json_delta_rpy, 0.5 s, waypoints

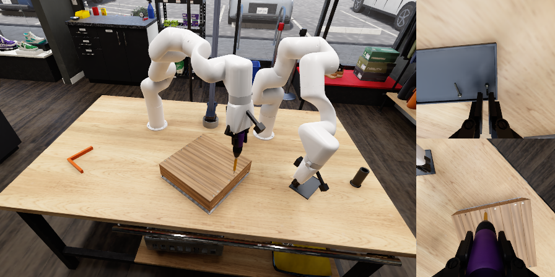R 501 148 300, 10 10 -99, 69 -73 0, 36. L 454 440 43, -13 -12 -98, 69 -73 0, 8. Camera 1147 87 807, -78 -7 -63, -11 99 3

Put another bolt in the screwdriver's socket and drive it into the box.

{"right": {"position": {"x": -2.2, "y": 3.2, "z": -1.1}, "grip": 0.00}, "left": {"position": {"x": -0.2, "y": -0.1, "z": -0.5}, "rotation": {"roll": 0.0, "pitch": 0.0, "yaw": -0.1}, "grip": 0.10}}
